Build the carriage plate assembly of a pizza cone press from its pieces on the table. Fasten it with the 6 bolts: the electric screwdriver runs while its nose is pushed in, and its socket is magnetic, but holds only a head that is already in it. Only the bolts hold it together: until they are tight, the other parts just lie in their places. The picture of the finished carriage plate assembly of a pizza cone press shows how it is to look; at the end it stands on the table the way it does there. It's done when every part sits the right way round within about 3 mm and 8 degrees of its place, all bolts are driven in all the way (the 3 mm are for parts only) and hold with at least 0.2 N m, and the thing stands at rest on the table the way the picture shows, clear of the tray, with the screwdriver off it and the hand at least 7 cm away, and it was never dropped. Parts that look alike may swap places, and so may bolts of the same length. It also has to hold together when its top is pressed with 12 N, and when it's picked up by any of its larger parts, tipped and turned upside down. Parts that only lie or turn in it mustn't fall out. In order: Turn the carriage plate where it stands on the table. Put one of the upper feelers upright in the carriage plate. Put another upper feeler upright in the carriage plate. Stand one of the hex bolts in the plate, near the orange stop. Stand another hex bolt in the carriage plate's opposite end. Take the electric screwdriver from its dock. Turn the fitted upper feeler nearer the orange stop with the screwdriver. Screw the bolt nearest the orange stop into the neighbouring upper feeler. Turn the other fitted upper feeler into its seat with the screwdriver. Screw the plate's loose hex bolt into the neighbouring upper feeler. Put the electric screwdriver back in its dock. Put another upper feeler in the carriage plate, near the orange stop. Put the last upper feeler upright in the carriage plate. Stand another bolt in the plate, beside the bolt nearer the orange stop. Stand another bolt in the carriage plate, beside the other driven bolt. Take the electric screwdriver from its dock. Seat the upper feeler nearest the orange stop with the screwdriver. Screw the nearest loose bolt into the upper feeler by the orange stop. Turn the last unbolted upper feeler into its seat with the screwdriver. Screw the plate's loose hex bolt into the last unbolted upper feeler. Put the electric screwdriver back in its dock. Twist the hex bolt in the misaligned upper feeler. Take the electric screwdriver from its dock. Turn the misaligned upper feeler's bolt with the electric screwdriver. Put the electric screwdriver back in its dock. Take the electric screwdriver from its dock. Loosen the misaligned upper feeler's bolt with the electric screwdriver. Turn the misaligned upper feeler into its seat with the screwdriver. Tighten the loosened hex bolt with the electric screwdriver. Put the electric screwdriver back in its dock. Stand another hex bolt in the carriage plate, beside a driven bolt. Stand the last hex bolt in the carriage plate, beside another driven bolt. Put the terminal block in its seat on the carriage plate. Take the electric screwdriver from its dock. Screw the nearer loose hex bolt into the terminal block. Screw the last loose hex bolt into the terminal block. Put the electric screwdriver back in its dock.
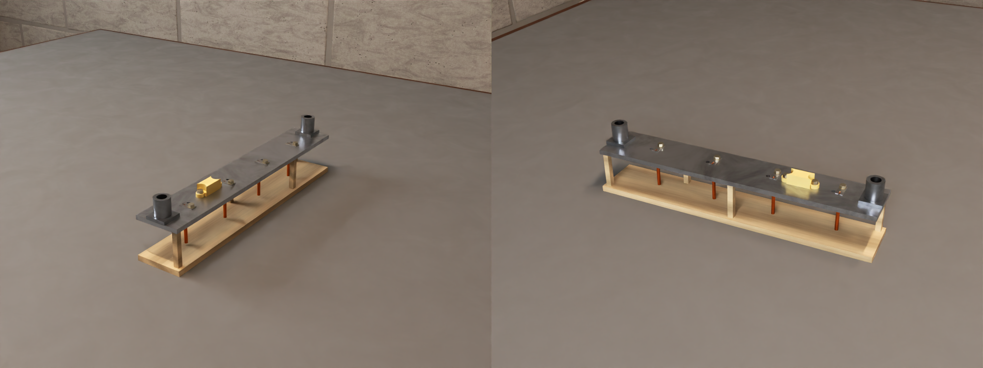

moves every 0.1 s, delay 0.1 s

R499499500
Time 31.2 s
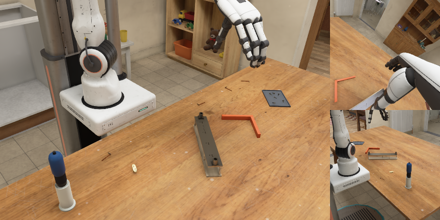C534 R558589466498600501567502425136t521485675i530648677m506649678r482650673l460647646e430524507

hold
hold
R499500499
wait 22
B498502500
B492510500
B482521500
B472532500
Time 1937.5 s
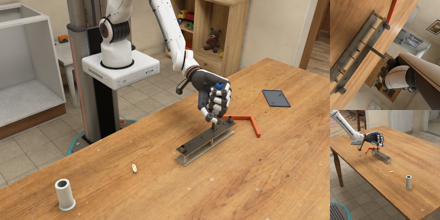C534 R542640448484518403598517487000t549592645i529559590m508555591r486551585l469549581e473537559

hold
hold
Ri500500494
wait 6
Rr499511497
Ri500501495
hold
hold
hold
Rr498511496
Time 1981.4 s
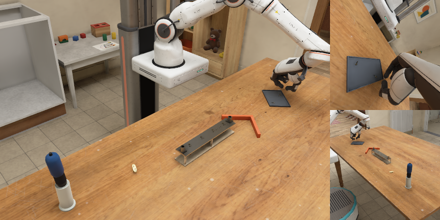C534 R646671560529593524435501576000t524551654i526582657m509562605r486557594l470555585e572565564

hold
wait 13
R497500499
R496502498500501499500
R493504496500502499500
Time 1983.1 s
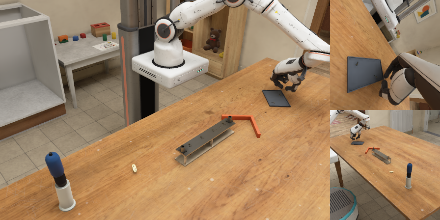C534 R645672560529593524435501576000t524551654i526582657m509562605r486557594l470555585e572565563

R489506493500502500500
R489507494500502500500
R493506496500502499500
R496505498
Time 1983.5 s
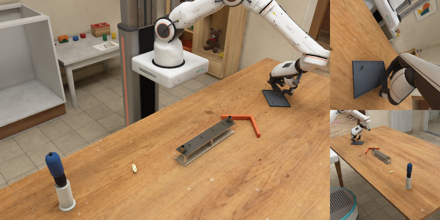C534 R642675557531592523437501578000t524551654i526582657m509562605r486557594l470555585e570563562

R497505498
R498505499
R498504500
R498503500
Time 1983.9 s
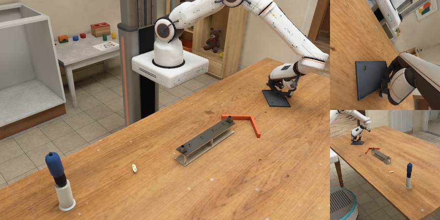C534 R641678557531592523438502578000t524551654i526582657m509562605r486557594l470555585e570564561

hold
R499500500
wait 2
Ri500501500
hold
R499500500
R498500500500500501500
R498501500
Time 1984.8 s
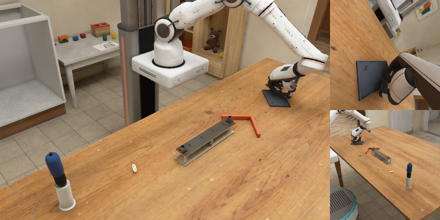C534 R641679557531592523438502578000t524551654i526582656m509562605r486557594l470555585e571564561

hold
Ri499501501
R499500500
Ri499501502
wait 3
Ri499502501
R499499501t500502500i500500501
Rt500502499i500498499m499500499r500500499l500500499
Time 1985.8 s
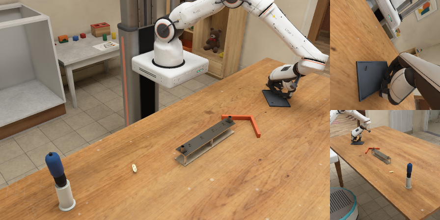C534 R641679557530593523438501578000t524551654i526582656m509562605r486557594l470555585e571565561

R499500500t501504499i501497499m500499495r500500496l501500496
Ri501496499l501501496
Ri500498499m500500495r500500496l501501496
Rt499498501i499502501m500500503r499500503l500500503
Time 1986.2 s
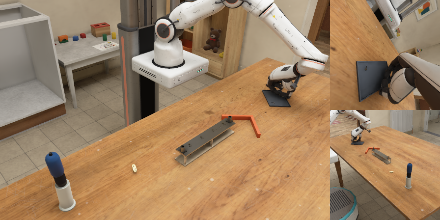C534 R641679557530593523438501578000t525554653i527578655m509561601r486557590l470556581e571565561

Rt499500501i499501501m500501505
Ri500500501m500500504l500500503
R499500500t500503499i500497500m500501497r500501497l500501497
Rm500500495r500500496l501501496
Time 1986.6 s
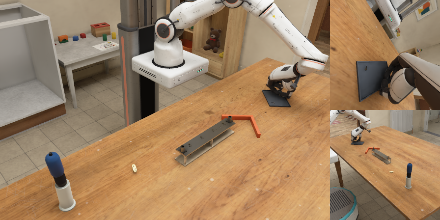C534 R641679557530593523438501578000t524554654i526579656m509562604r486557593l470556584e571565561

Rt500499500i500501501m499500502r500500502l501499501
Rt500499501m499500503r500500503l500500502
Ri500501501m500500504r500500503l500499503
Rt501502499i500498500m500500499r500500499l500500499
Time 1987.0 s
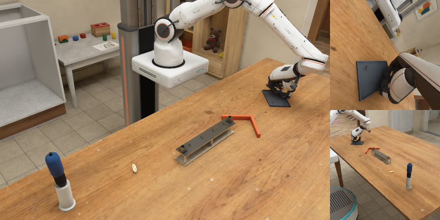C534 R641679557530593523438501578000t524554654i526578656m509561604r486557593l470556584e571565561

Rt501503498i500497499m500500495r500500496l501501496
Rl501501496
Rm500500495r500500496l501501496
Rt500503499m500500496r500501496l501501497
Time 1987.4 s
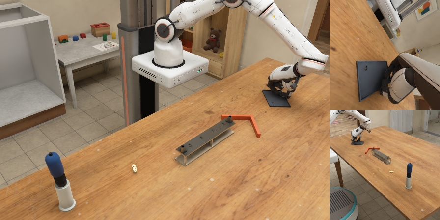C534 R641679557530593523438501578000t525555654i526577655m509562599r486557589l470557580e571565561

Rm500500496r500501496l500501497
Rm500500496r500501496l500501497
Rm500501496r500501496l500501497
hold
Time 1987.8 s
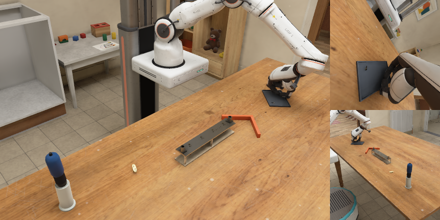C534 R641679557530593523438501578000t524555654i526577655m509562594r486558584l469558576e571565561

Rm500501498r499502498
Rl500500499
hold
R499499500500500499500
hold
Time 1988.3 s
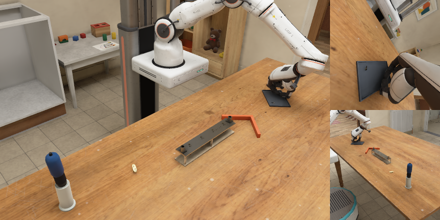C534 R641679557530593523438501578000t524555654i526577655m509563592r485560582l469559574e571565561

hold
Ri500498500
hold
hold
Rt500502500
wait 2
Ri500498499
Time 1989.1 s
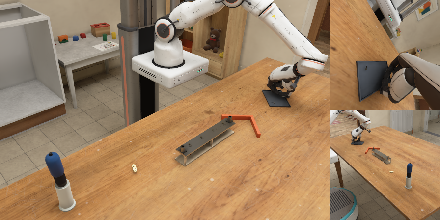C534 R641679557531592523438502578000t524557654i526576656m509563591r485560582l469558574e571564561

hold
R499499500
R500497500
R500494500
R499491500
R498490500
